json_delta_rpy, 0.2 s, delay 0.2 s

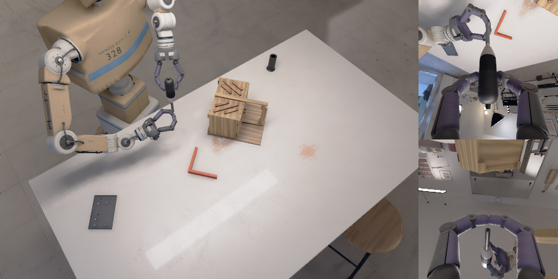R 414 -94 967, 51 83 22, -85 52 1, 0, tips 0 -6 129, 0 6 130. L 408 -98 1144, 37 -49 -79, 78 62 -2, 28, tips 0 22 145, 0 -23 146. Base. Camera 996 -780 2135, -28 47 -84, 85 52 0

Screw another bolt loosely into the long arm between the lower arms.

{"right": {"position": {"x": 0.3, "y": 0.3, "z": -0.1}}, "left": {"position": {"x": 1.9, "y": 2.4, "z": -3.0}, "rotation": {"roll": -0.3, "pitch": -0.2, "yaw": -11.7}, "grip": 0.10}}
